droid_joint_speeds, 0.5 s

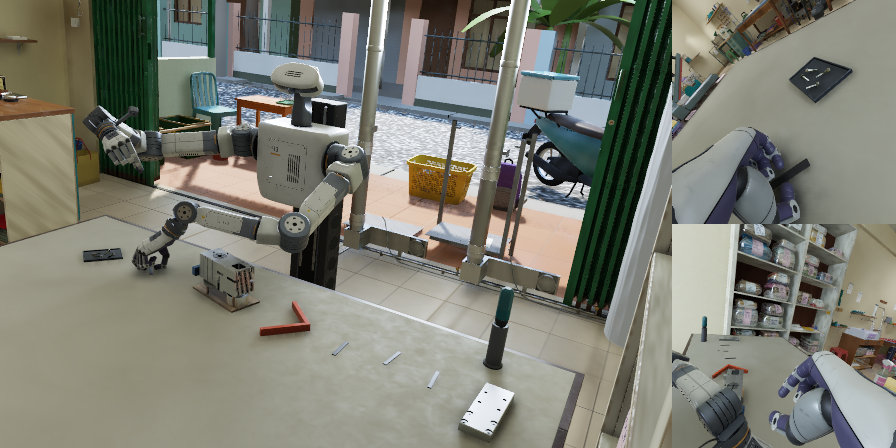R joints 76 55 -51 82 128 -70 -19, 578 -210 310, -14 61 -78, 61 68 41, 9, tips 15 29 124, 15 64 125, 6 44 74, -10 41 66, -21 39 59. L joints 60 -1 -69 72 38 -63 27, 590 -162 -4, 2 -2 -100, -76 65 -2, 9, tips 18 -30 106, 18 -64 107, 6 -44 74, -9 -40 66, -21 -39 60. Torso joints 579. Base. Camera 1747 1083 778, -83 -45 -34, -50 86 9

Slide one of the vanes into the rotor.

[0.00, 0.00, 0.00, -0.01, 0.00, 0.00, 0.00, 0.90, 0.000, 0.000, 0.000, 0.000, 0.000, 0.000, 0.000, 0.000, 0.000, 0.000, 0.000, 0.000, 0.000, 0.000, 0.000, -0.01, 0.00, 0.00, -0.02, -0.01, 0.02, -0.01, 0.97, 0.000, -0.011, -0.003, -0.001, 0.009, -0.002, 0.000, 0.000, -0.006, 0.000, 0.000, -0.006, 0.000, 0.000, -0.004, 0.000, 0.000, 0.000, 0.000]
